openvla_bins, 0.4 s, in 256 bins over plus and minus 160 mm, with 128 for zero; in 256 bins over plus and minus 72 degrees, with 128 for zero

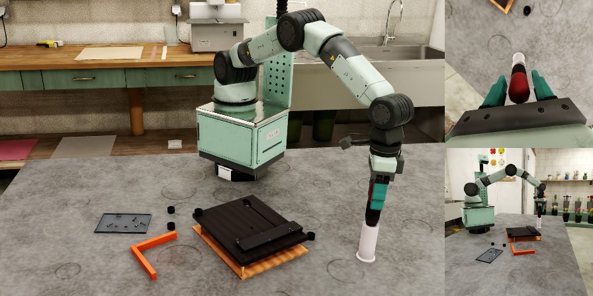R 373 122 1044, -1 91 41, 23 -40 89, 54. Camera 712, 0 -92 -40

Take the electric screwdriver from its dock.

128 139 133 128 128 128 145
